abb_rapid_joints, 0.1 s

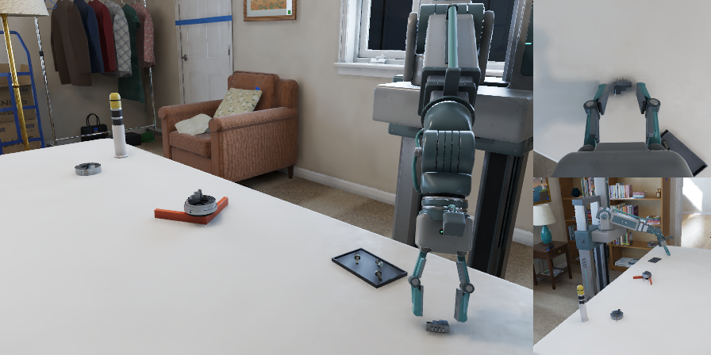R joints -27 69 22 22 4 -44 -8, 550 261 30, 35 23 -91, 54 -84 0, 46. Torso joints 688. Base. Camera 1106 475 405, -66 -68 -31, -72 70 0
MoveAbsJ [-26.7,68.7,21.9,21.9,3.6,-44.0,-8.2], vmax, fine, tool0;
g_MoveTo 46.2;
Set_torso [688.5];
Set_base [0.0,0.0,0.0];

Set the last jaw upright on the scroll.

MoveAbsJ [-26.6,67.8,24.4,24.4,3.7,-43.1,-8.5], vmax, fine, tool0;
